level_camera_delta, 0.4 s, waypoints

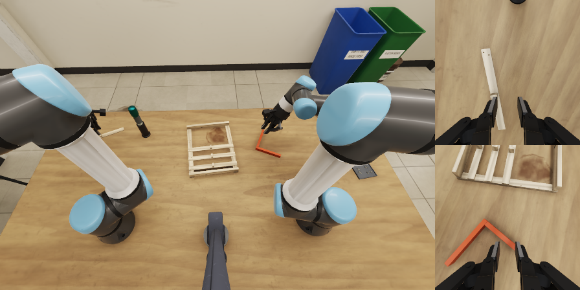R 251 760 584, -40 91 -12, -28 0 96, 26. L -612 750 568, 1 100 -1, 29 -1 -96, 34. Camera 850, 0 85 53, 100 0 0

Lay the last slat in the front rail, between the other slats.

R639500538493491521500 L467529529500488500500
